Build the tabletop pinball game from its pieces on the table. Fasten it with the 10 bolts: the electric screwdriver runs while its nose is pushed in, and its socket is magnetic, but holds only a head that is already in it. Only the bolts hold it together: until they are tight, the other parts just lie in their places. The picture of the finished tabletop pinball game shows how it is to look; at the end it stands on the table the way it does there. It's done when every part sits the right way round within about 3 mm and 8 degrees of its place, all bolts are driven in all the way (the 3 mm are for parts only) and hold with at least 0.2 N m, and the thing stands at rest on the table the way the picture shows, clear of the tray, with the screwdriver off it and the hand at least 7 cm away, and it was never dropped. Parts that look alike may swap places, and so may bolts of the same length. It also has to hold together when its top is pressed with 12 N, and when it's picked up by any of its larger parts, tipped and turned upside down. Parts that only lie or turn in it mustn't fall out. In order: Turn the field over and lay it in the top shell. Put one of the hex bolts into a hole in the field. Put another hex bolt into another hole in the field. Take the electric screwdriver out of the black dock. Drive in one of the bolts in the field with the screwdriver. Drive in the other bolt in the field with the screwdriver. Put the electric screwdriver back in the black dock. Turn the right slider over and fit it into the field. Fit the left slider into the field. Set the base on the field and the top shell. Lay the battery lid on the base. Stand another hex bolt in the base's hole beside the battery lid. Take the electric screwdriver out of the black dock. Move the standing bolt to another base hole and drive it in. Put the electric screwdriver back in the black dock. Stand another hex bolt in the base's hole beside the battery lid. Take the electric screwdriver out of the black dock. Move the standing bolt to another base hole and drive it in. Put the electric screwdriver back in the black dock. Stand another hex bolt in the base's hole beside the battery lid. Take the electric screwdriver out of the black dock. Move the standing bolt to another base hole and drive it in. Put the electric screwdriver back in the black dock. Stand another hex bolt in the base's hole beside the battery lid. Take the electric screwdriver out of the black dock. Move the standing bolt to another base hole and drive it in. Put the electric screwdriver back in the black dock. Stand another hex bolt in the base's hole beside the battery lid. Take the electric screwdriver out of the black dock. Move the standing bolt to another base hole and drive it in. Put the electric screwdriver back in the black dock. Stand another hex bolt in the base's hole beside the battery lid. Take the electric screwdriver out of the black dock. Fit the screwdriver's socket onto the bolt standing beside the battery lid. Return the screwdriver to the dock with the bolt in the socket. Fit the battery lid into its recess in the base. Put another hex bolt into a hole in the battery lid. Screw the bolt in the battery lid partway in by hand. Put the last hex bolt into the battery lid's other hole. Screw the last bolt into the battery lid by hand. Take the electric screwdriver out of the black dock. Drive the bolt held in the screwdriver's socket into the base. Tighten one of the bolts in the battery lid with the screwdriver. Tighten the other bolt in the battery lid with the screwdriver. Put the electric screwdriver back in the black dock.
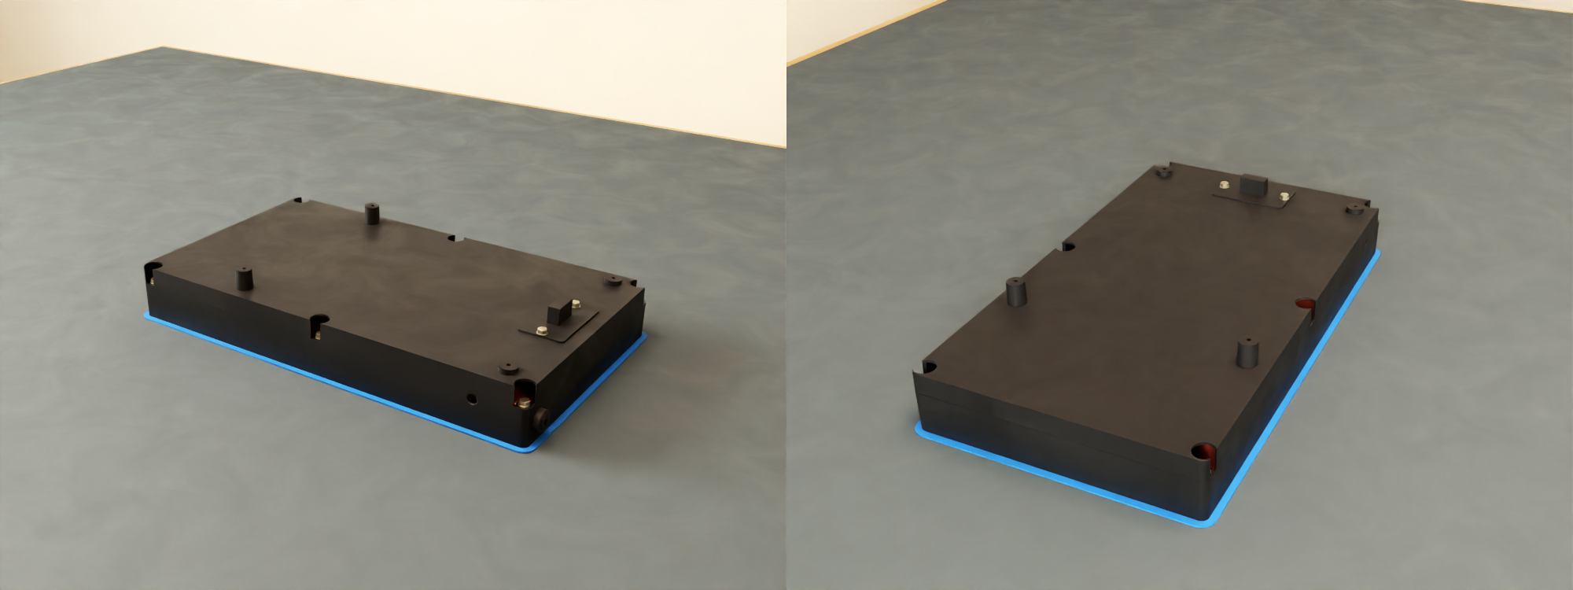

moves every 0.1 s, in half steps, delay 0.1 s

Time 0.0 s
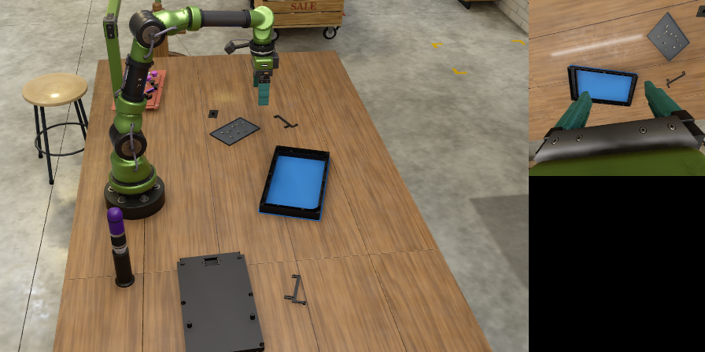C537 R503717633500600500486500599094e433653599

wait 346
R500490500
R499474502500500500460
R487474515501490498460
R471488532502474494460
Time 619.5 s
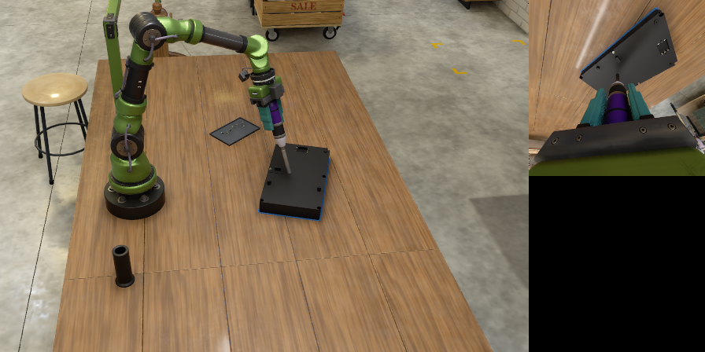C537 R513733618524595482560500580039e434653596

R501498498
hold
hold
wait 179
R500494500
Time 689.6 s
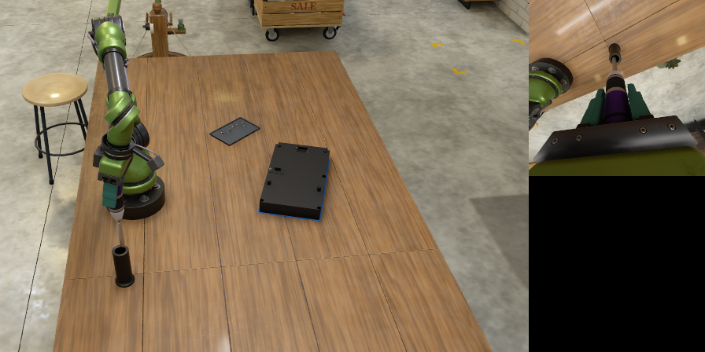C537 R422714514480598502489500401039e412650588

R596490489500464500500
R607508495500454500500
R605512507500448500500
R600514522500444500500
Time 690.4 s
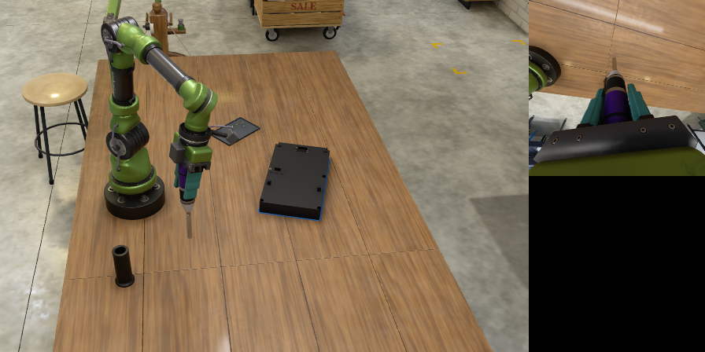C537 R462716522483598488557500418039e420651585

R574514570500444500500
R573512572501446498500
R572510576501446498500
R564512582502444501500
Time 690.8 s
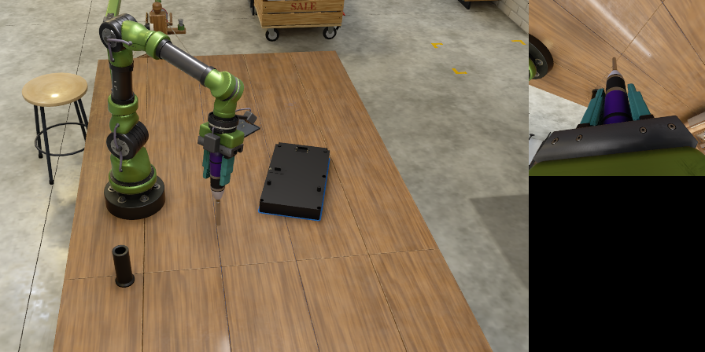C537 R479719538490598482586500449039e419650588

R556514587502444501500
R548514593500446500500
R542512598500446500500
R539512599500446500500
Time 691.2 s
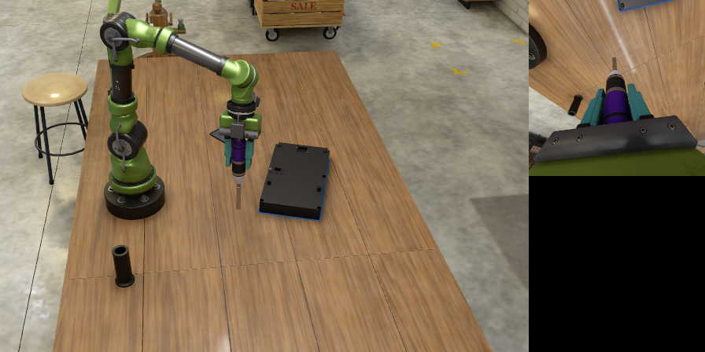C537 R491722558497598479599500489039e419650590

R539510599501446498500
R537510600502446501500
R534508602502446501500
R532504601500446500500
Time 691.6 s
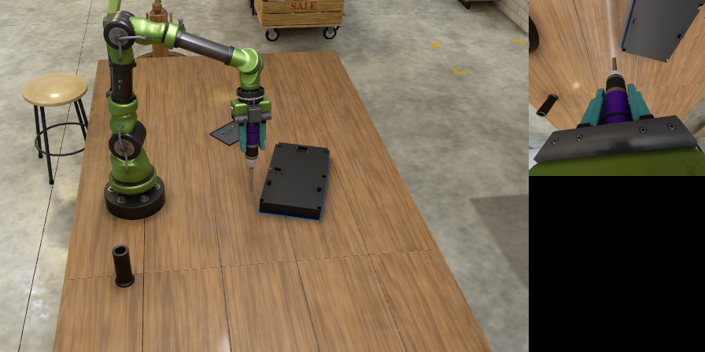C537 R499725580506598480595501530039e419650591

R531504600500450500500
R534506595501454498500
R536510590501458498500
R535514581500464500500
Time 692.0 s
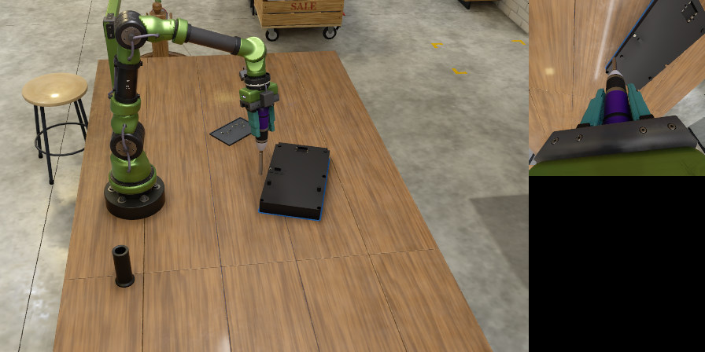C537 R506727602513598483578500563039e424651593

R532514569502470501500
R528514557502476501500
R520514542500482500500
R510516522
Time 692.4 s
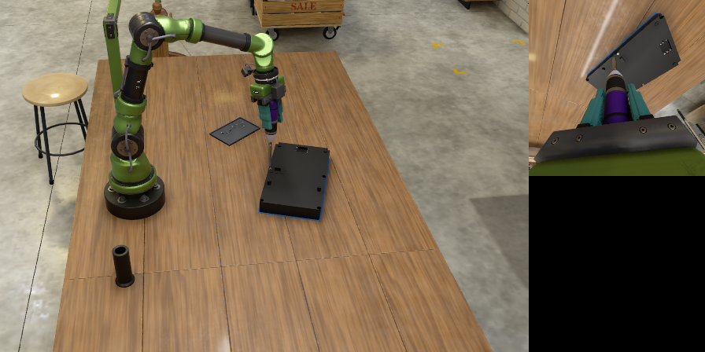C537 R512730616516598487562500578039e433653596

R502516507501498498500
R499508502
R500500500
hold
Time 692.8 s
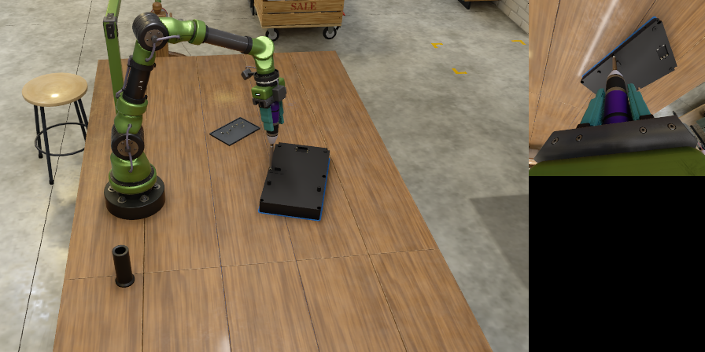C537 R513733618517598487560500580039e435653596

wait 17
R500500500
R501502498501498503500
R501504498
R500502500502500501500
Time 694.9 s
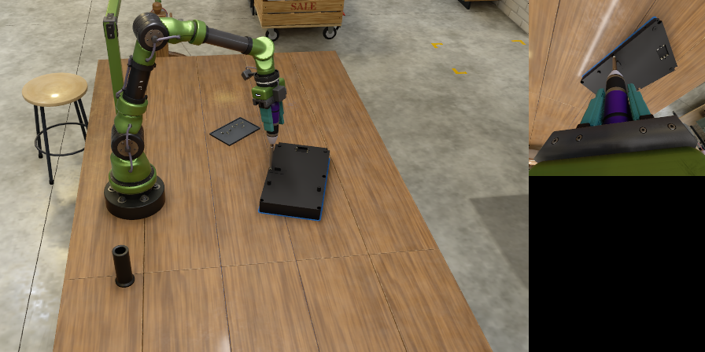C537 R513734618516598488560500580039e436653596

R499502502
R500500500
hold
hold
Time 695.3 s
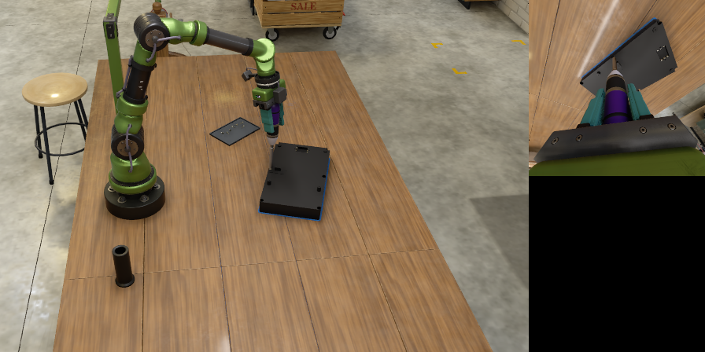C537 R513735618516598489560499580039e436653596

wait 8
R500500500
R499502502
hold
hold
hold
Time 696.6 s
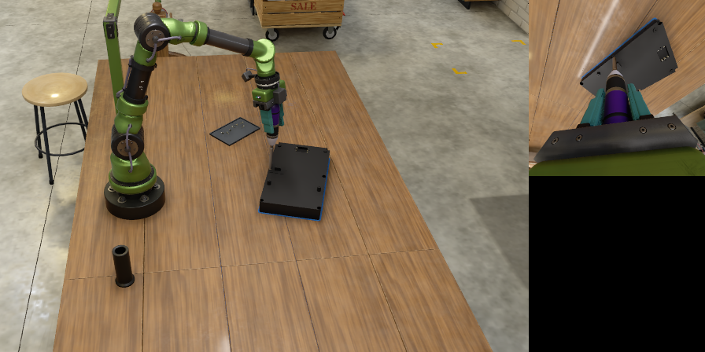C537 R513735618516598489560499580039e436653596

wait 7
R500500500
hold
hold
hold
hold
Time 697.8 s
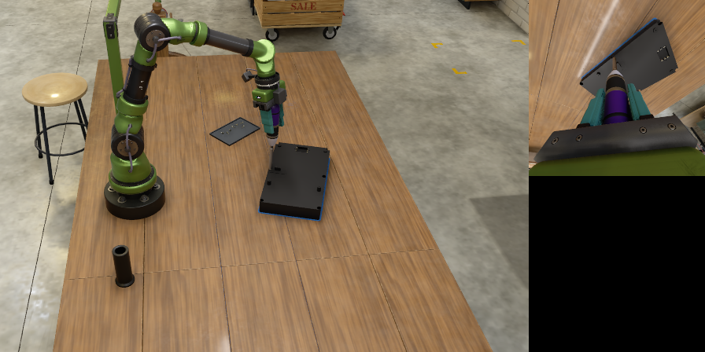C537 R513735618516598489560499580039e436653596

hold
hold
hold
hold
hold
hold
hold
hold
hold
R500500500
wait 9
R503500499
R502500501
R499500502
R497500501
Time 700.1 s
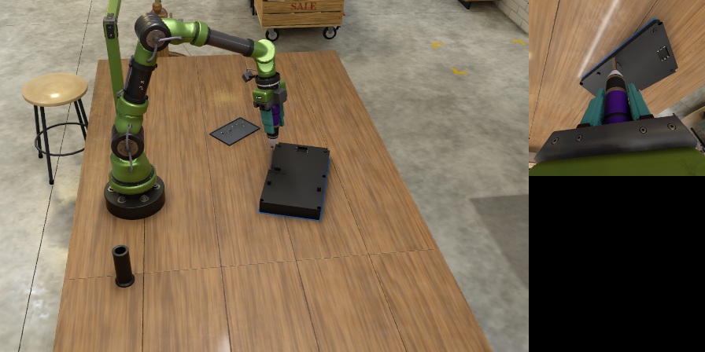C537 R514735618516598489560500580039e436654596

R496500501
R496500499
R499500496
R501500496
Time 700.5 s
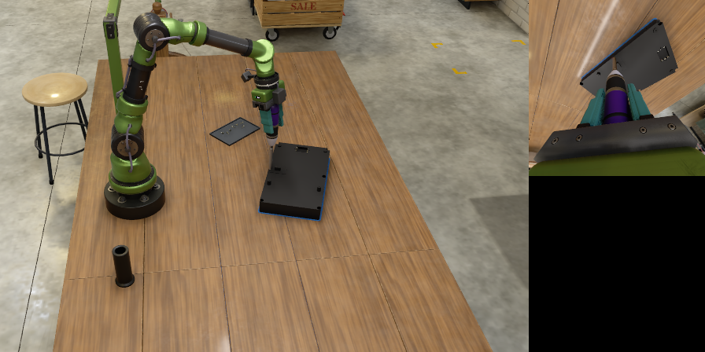C537 R513735618517598488560499580039e436653596

R503500497
R504500501
R503500503
R501500504
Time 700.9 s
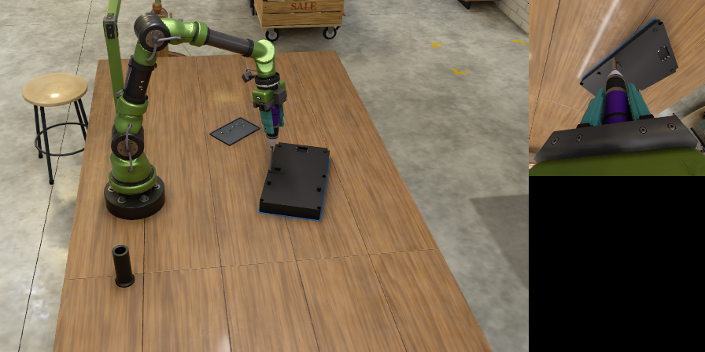C537 R513735618516598489560499580039e436653596

R496500505
R495500503
R494500498
R497500495
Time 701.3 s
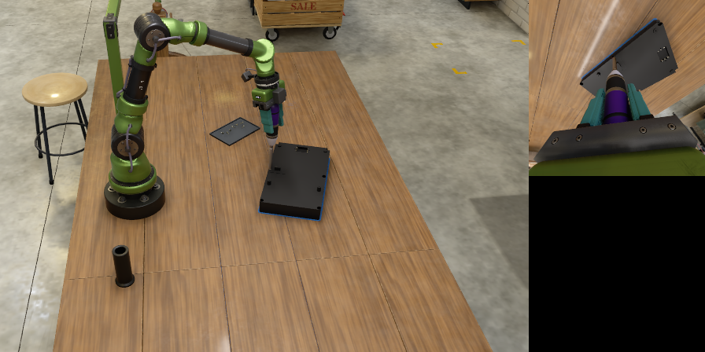C537 R513735619517598488560500580039e436653597

R502500492
R506500494
R507500498
R505500504
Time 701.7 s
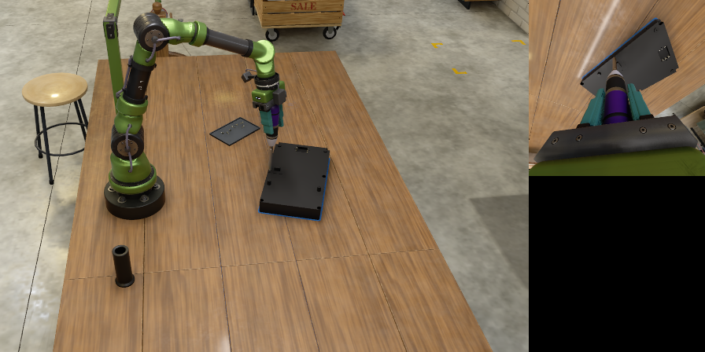C537 R513735618516598489560499580039e436653596

R502500507
R499500508
R496500507
R496502501
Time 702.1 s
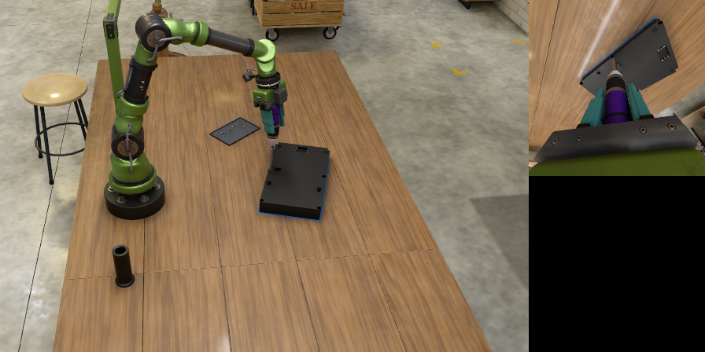C537 R514735618516598488560500580039e437654597

R499502496
hold
hold
hold
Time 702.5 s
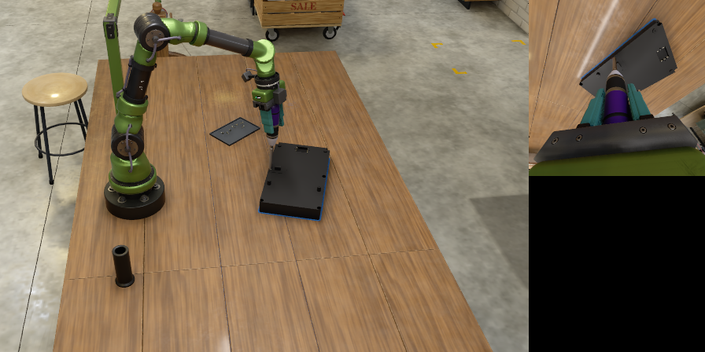C537 R513735618516598489560499580039e436653596

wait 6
R501502498498496499500
R501502498498484499500
R502502501498470499500
R501502503498464499500
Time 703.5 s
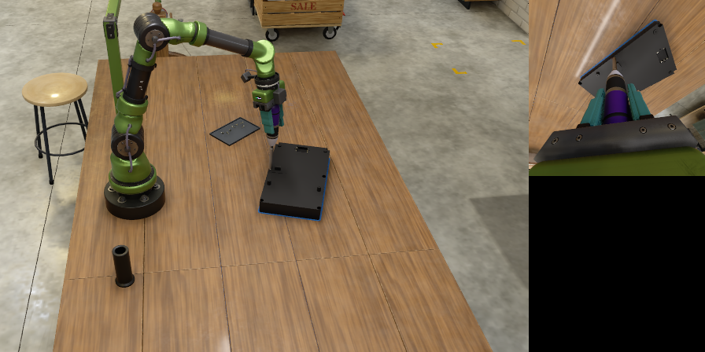C537 R513735618517598490556499583039e436653596

R499500502498462499500
R497500501500462500500
R497502501499462502500
R502500501497462501500
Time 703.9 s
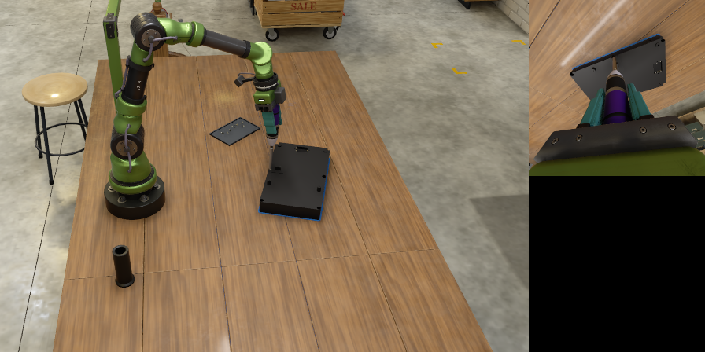C537 R513736619519598495530499595039e434653595

R506498502498462499500
R503498503500464500500
R501498504500464500500
R499498504501464498500
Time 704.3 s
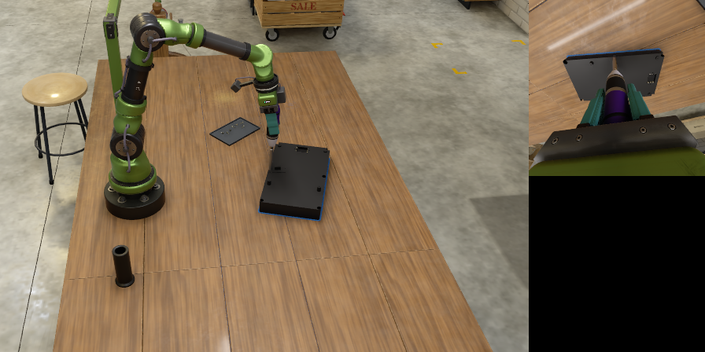C537 R514736619519598499502500600039e434653594

R497498501501464498500
R497498501500464500500
R500498500500462500500
R502498501500462500500
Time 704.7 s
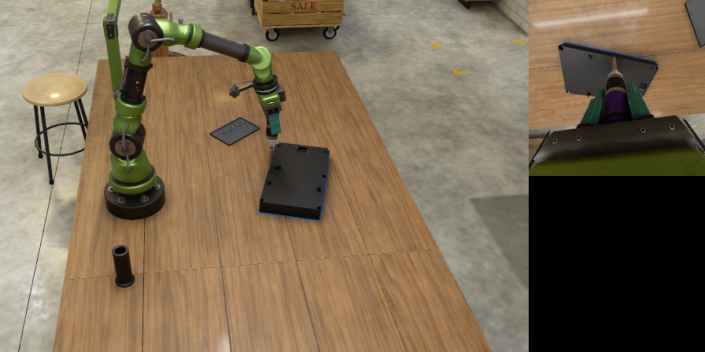C537 R513736620519598505475500597039e433652594

R501496503500464500500
R499496504500464500500
R499498504500468500500
R499498502500480500500
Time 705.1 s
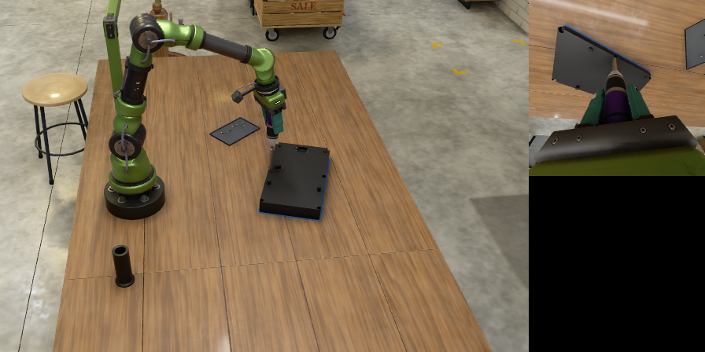C537 R513736620517598510448500586039e434653593

hold
hold
hold
hold
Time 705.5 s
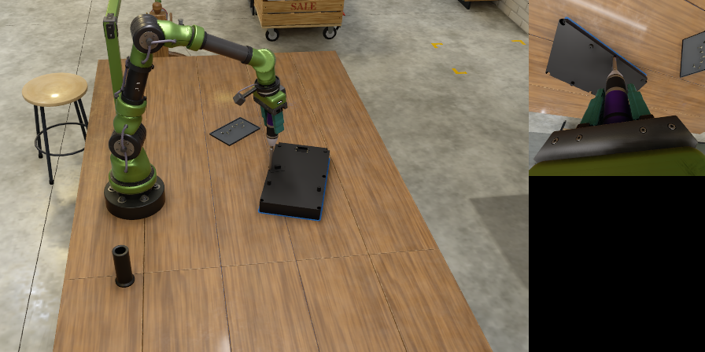C537 R513736620516598512441500581039e434653592

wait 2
R500498500500494500500
R500498500500480500500
R499498502500468500500
R497498503500464500500
R497498501500464500500
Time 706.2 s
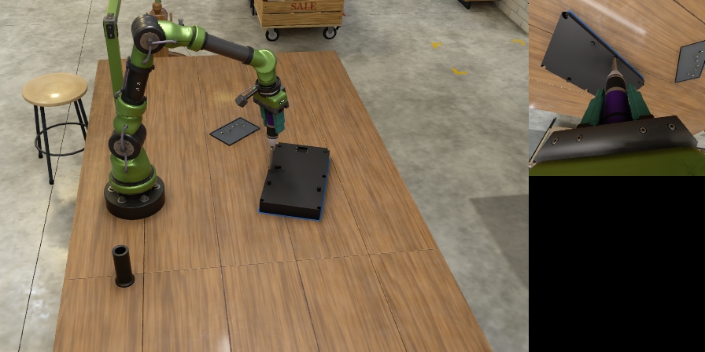C537 R513736621514598514430500572039e435653592

R498498499500464500500
R496498499500464500500
R498498499500462500500
R499498502500462500500
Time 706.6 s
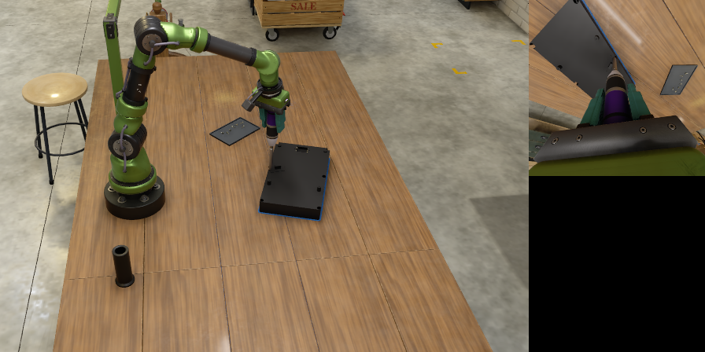C537 R513736621510598517413500550039e436653591

R499498502500464500500
R497498501500464500500
R497498501500464500500
R496498499500464500500
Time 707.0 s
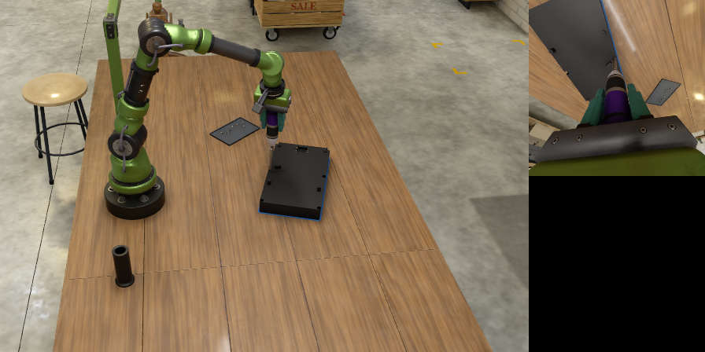C537 R512736621505598519403500523039e439654590

R497500497500464500500
R498500499500462500500
R499498502500462500500
R499498502500464500500e514506488
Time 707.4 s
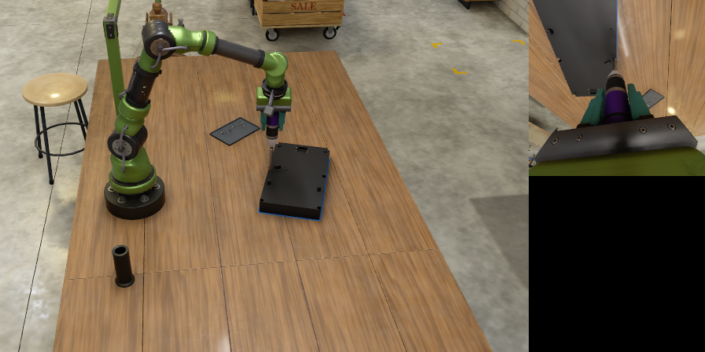C537 R512736621499598520400500495039e441655589

R498498499500464500500
R498498499500470500500
R498498499500484500500
hold
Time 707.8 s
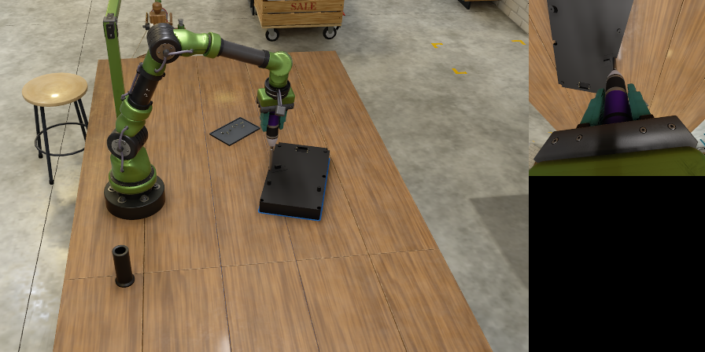C537 R511736621494598519405500469039e444656587

R500498500
hold
hold
hold
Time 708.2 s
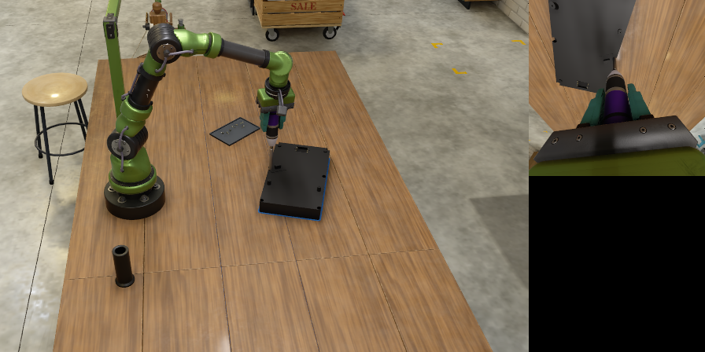C537 R511736621493598518405500468039e445656587

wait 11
R500494500
R500490500
R501488498
R501488498
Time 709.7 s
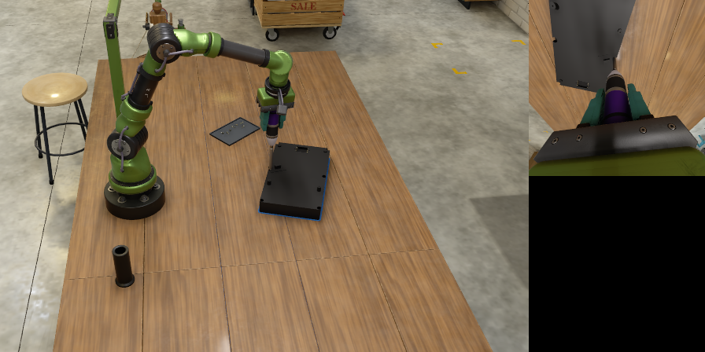C537 R511735621493598518405500468039e444656587

R500488500
R500488500
R500486500500496500500
R498482499500494500500
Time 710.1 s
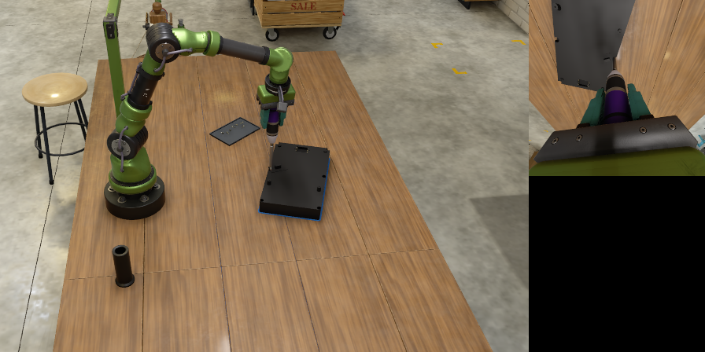C537 R511733621493598518405500468039e444656587

R495484496500488500500
R490490492500478500500
R487494489500474500500
R487496489500474500500
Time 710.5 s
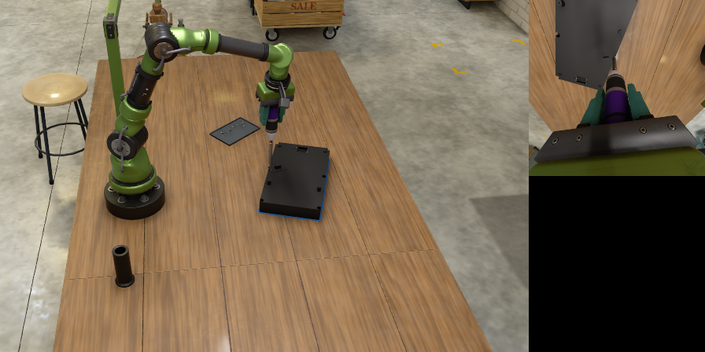C537 R510730620492598518409500458039e443656587

R488496492500476500500
R490496492500480500500
R492496493500486500500
R493496496500490500500
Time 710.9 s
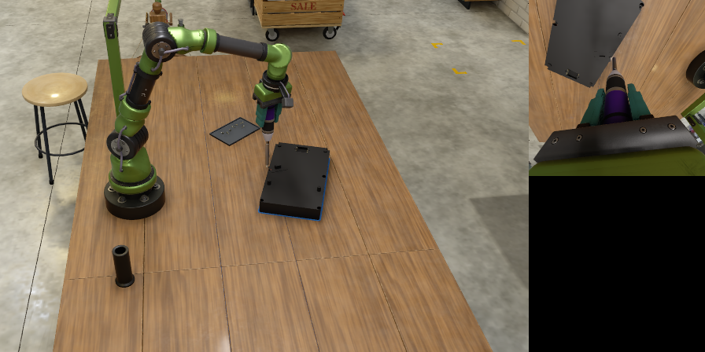C537 R507730618489598516418500443039e442655587

R496496499500494500500
hold
hold
hold
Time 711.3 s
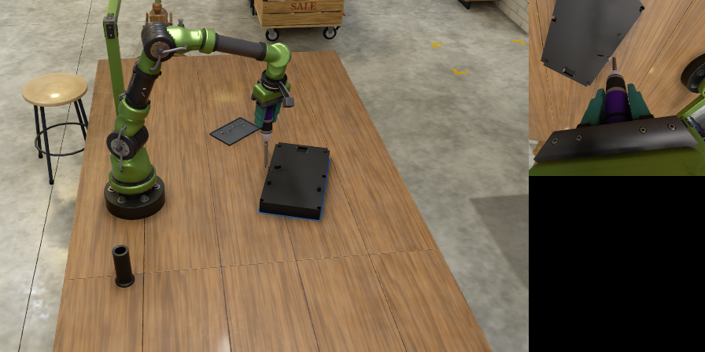C537 R506729618488598515421500439039e441655587

hold
hold
hold
hold
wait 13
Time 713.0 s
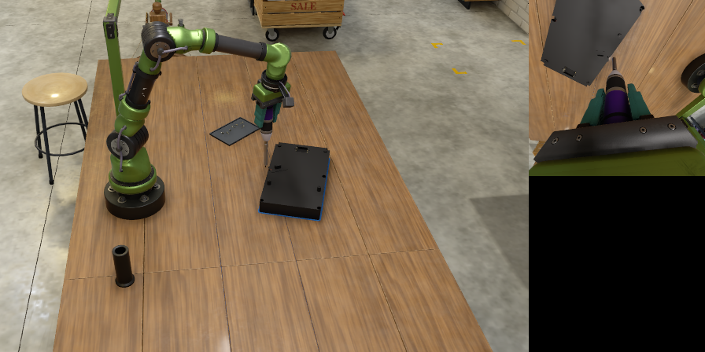C537 R506729618488598515421500439039e441655587

hold
hold
hold
hold
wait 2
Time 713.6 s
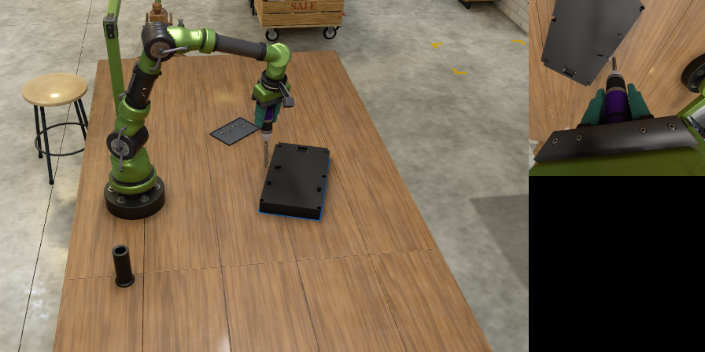C537 R506729618488598515421500439039e441655587

hold
hold
hold
hold
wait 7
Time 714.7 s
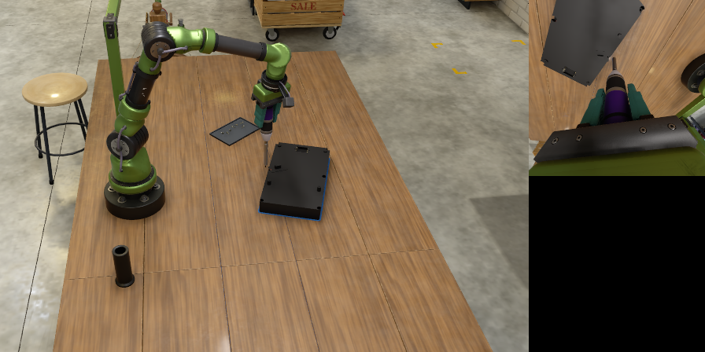C537 R506729618488598515421500439039e441655587

hold
hold
hold
hold
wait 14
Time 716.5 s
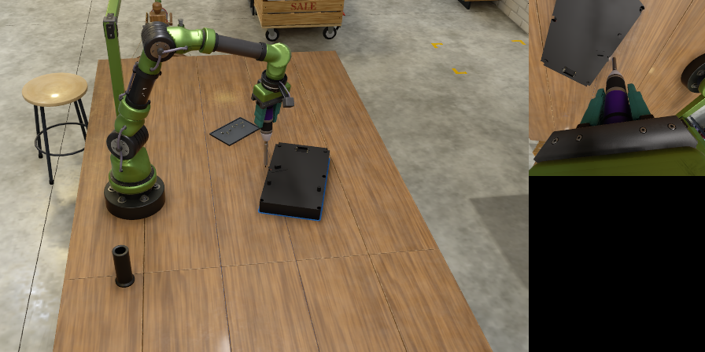C537 R506729618488598515421500439039e441655587

hold
hold
hold
hold
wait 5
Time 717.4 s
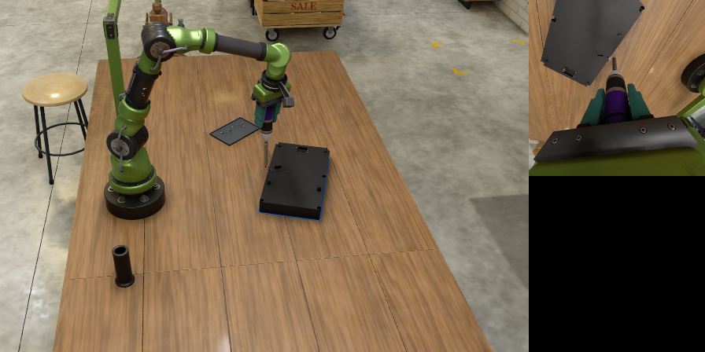C537 R506729618488598515421500439039e441655587

hold
hold
hold
hold
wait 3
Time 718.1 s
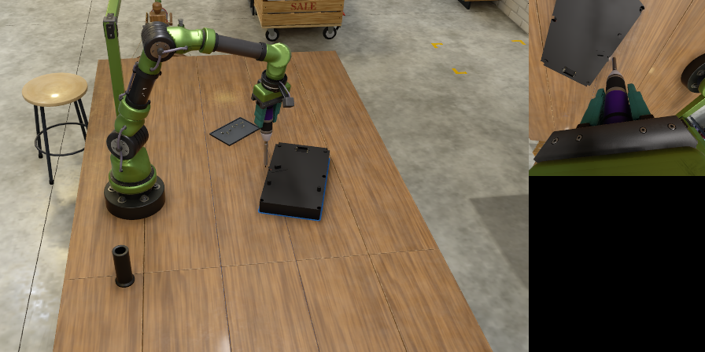C537 R506729618488598515421500439039e441655587

hold
hold
hold
hold
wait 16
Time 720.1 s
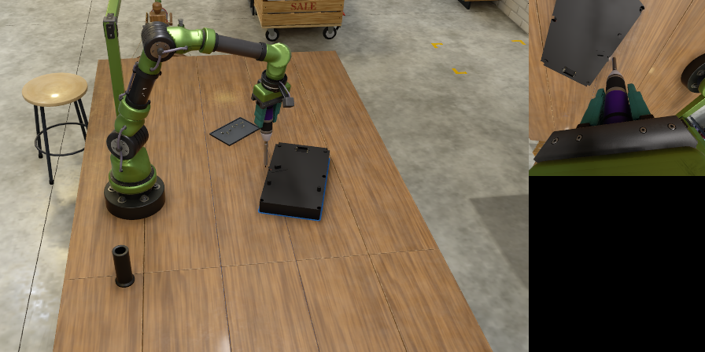C537 R506729618488598515421500439039e441655587

hold
hold
hold
hold
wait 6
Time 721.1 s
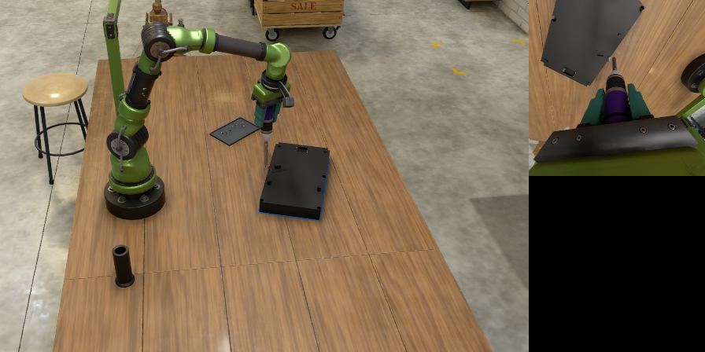C537 R506729618488598515421500439039e441655587

hold
hold
hold
hold
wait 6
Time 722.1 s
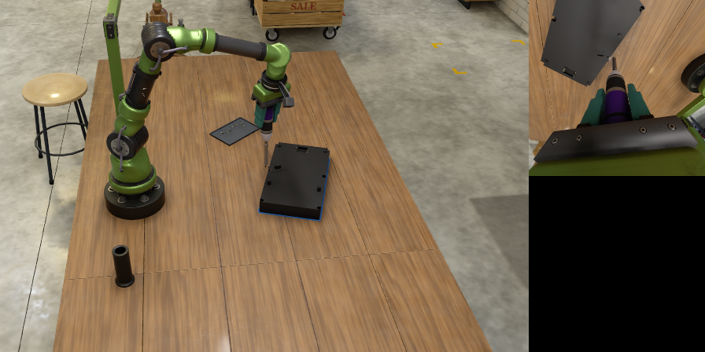C537 R506729618488598515421500439039e441655587

hold
hold
hold
hold
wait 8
